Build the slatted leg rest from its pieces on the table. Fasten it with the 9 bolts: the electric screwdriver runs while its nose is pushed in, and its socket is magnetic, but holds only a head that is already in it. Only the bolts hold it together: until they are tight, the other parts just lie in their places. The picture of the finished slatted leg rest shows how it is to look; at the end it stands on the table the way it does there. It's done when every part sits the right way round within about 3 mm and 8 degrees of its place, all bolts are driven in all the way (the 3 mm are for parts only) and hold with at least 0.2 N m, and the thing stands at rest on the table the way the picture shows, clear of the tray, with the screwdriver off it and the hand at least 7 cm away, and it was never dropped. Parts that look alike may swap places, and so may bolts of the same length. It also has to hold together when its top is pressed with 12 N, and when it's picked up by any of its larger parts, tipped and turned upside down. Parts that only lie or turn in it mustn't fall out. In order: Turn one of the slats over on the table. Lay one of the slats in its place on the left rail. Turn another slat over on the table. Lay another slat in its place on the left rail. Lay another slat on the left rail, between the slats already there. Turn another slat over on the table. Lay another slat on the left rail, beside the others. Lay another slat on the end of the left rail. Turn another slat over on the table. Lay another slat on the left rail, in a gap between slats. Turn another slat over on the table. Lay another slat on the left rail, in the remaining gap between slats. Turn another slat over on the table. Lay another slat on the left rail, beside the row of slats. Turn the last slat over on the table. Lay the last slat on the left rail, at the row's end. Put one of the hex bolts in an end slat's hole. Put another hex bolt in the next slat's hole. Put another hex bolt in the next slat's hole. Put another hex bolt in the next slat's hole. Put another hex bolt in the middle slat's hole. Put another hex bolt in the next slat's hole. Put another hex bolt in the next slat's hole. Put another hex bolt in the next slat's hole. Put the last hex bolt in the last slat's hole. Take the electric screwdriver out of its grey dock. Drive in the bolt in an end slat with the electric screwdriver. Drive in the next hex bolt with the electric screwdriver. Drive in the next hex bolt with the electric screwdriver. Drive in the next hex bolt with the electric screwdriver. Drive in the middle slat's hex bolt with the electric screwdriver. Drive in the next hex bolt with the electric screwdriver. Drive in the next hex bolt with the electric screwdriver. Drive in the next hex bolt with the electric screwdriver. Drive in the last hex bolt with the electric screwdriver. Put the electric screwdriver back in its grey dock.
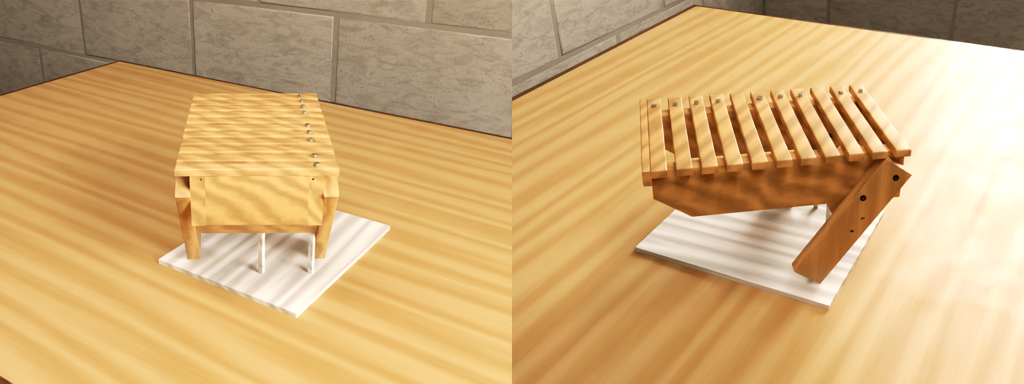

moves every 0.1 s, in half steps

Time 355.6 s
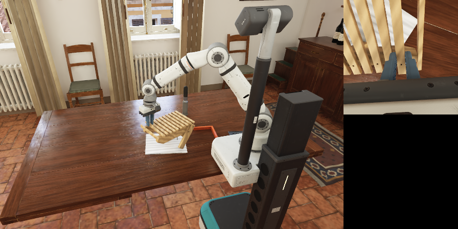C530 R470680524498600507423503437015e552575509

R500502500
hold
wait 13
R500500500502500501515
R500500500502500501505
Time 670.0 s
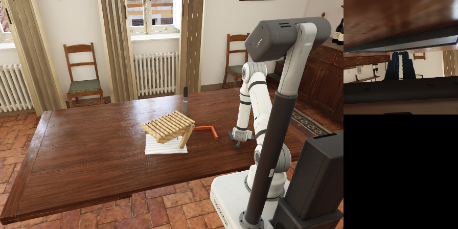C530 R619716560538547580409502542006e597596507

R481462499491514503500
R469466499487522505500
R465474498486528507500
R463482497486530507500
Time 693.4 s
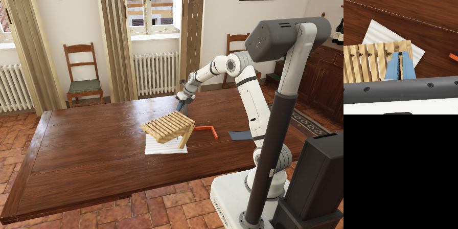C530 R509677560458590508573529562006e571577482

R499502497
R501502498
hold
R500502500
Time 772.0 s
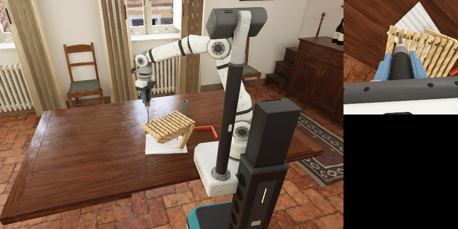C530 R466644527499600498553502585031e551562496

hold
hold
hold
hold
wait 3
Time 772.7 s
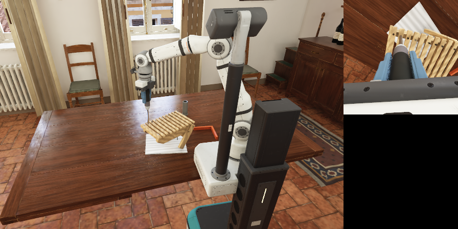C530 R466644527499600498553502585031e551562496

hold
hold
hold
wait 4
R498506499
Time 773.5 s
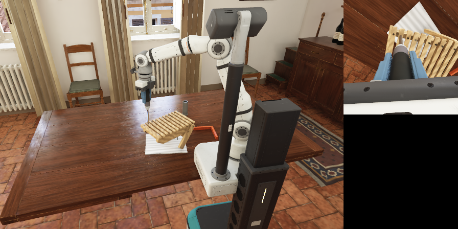C530 R466644527499600498553502585031e551562496

hold
R500506500
R500506500
hold
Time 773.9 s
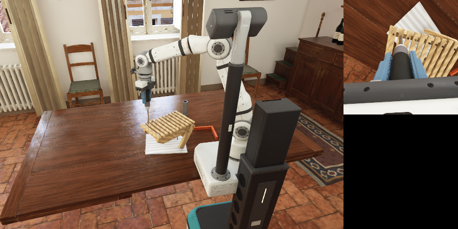C530 R466645527499600498553502585031e551562496

R498506499
R498508499
hold
hold
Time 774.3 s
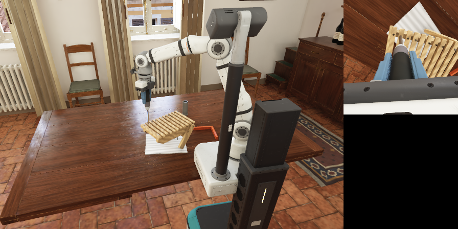C530 R466645526499600498553502585031e551562497

hold
hold
R500508500
hold
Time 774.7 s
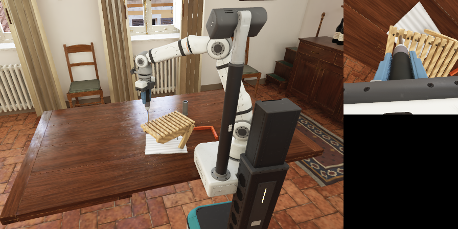C530 R466645526499600498553502585031e551562497

hold
hold
hold
R498508499
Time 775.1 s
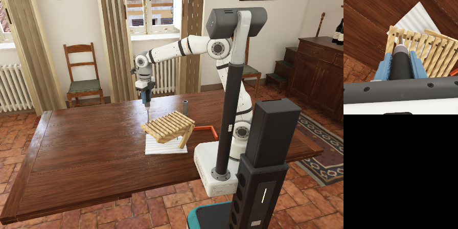C530 R466645527499600498553502585031e551562497

hold
hold
hold
R500508500
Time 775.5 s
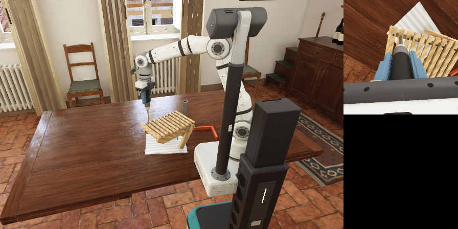C530 R466646526499600498553502585031e551562497

hold
hold
hold
hold
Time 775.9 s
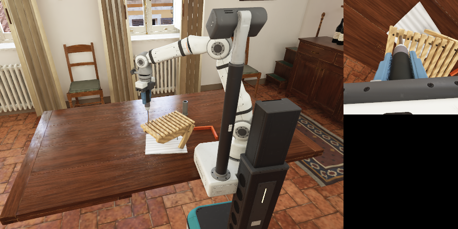C530 R466646527499600498553502585031e551562497

hold
R498508499
hold
hold
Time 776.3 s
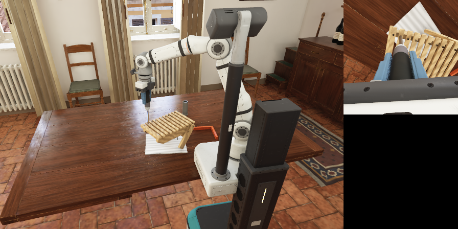C530 R466646526499600498553502585031e551562497

R500508500
hold
hold
hold
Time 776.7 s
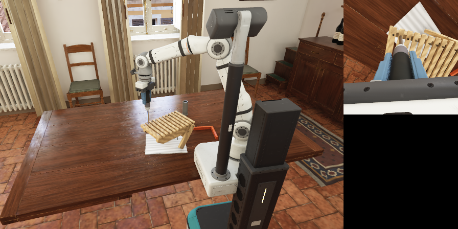C530 R466646527499600498553502585031e551562497

hold
R498508499
hold
hold
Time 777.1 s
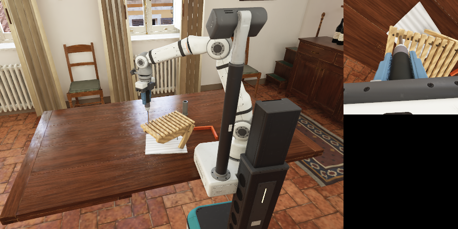C530 R466646526499600498553502585031e551562497

R500508500
hold
hold
hold
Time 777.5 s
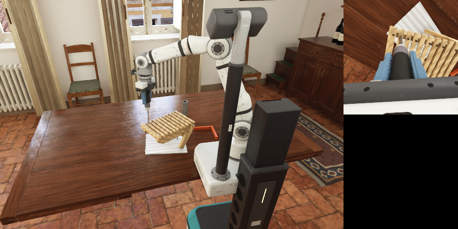C530 R466646527499600498553502585031e551562497

hold
R498508499
hold
hold
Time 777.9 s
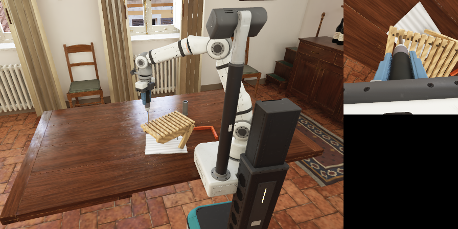C530 R466646526499600498553502585031e551562497

R500508500
hold
hold
hold
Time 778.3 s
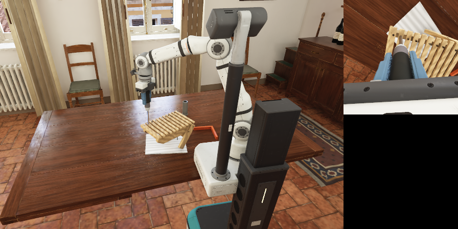C530 R466647527499600498553502585031e551562497

hold
hold
hold
hold
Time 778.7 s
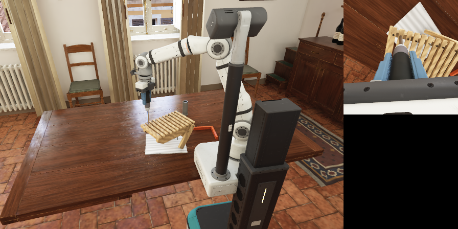C530 R466647527499600498552502585031e551562497

hold
hold
hold
hold
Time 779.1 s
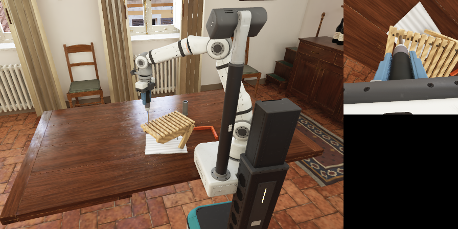C530 R466647527499600498553502585031e551562497

hold
R498508499
hold
hold
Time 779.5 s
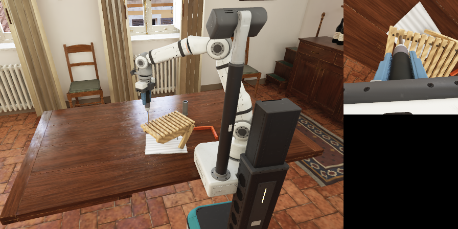C530 R466647527499600498553502585031e551562497

hold
R500508500
hold
hold
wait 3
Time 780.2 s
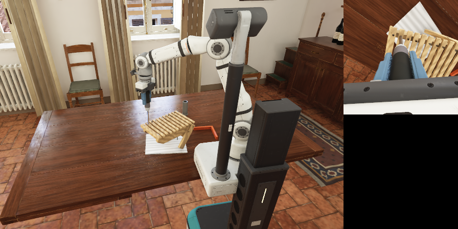C530 R466647527499600498553502585031e551562497

hold
hold
hold
hold
hold
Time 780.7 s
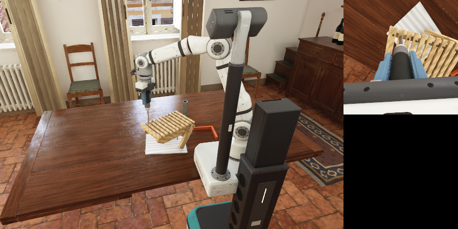C530 R466647527499600498553502585031e551562497

hold
hold
hold
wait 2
R500494500
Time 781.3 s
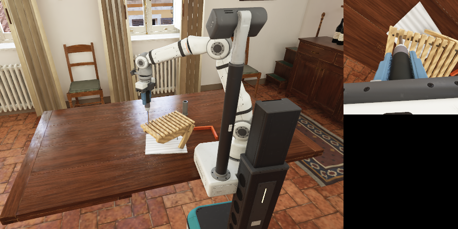C530 R466647527499600498553502585031e551562497

R501462503
R502446504
R503454502
R504482501
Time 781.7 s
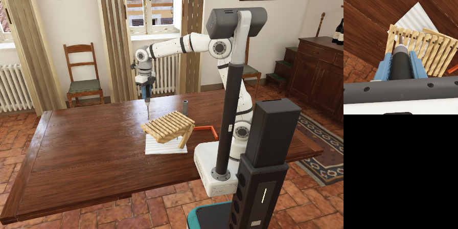C530 R466638527498600498553503585031e553561496

R503502502
R508510503
R508516506
R508516506
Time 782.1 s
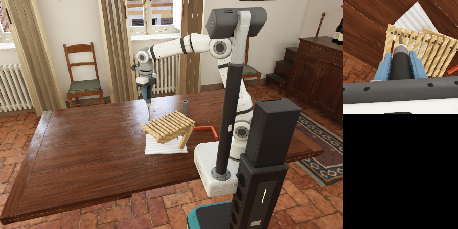C530 R468641528499600498553503585031e553561496

R507512504
R503506502
R502502501
hold
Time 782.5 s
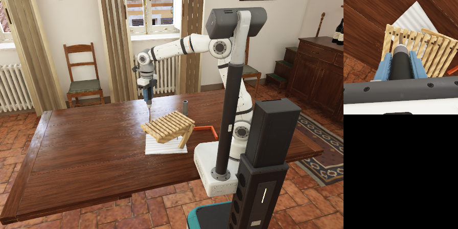C530 R468643529499600498553503585031e553561497

hold
hold
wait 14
R500498500500502500500
R500498500500506500500
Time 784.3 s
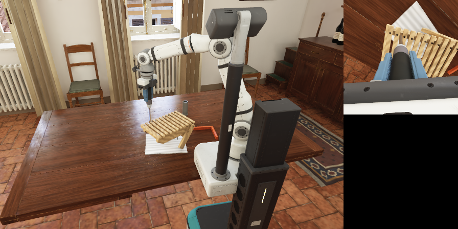C530 R468643529499600498554503584031e553561497

R502498501500514500500
R503498502500520500500
R505496503500528500500
R506498502500532500500
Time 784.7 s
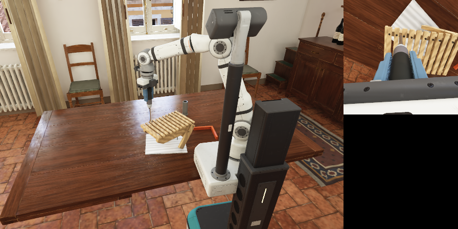C530 R469643529498600498565503576031e554561497

R505498503500534500500
R504498505500534500500
R503498507500534500500
R504498505500532500500
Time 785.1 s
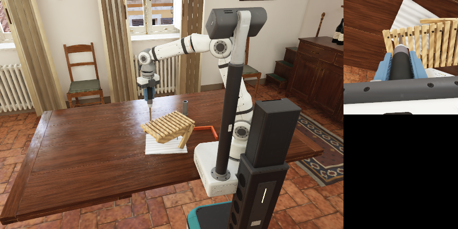C530 R470643530498600498582503557031e554561497

R505498503500526500500
R505498503500520500500
R503498502500514500500
R502496501500510500500
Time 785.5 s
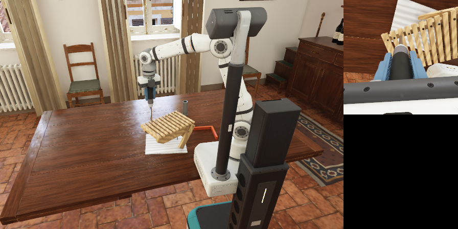C530 R471643531498600499590503544031e555561497

R500496500500506500500
hold
hold
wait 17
R502500501
